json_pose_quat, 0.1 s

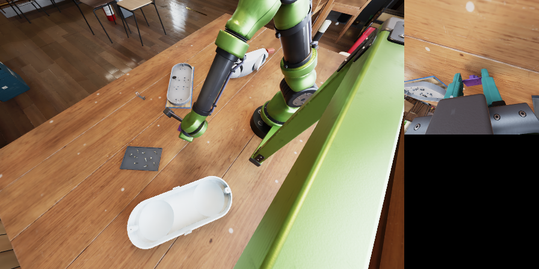R 258 266 27, 43 -21 -88, -27 90 -35, 36. Camera 21 451 527, 30 -36 -88, -77 -64 0
{"arm": {"position": [0.258, 0.266, 0.027], "rotation": [0.198, -0.171, 0.954, -0.148], "gripper": 0.036}}

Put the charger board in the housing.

{"arm": {"gripper": 0.032}}
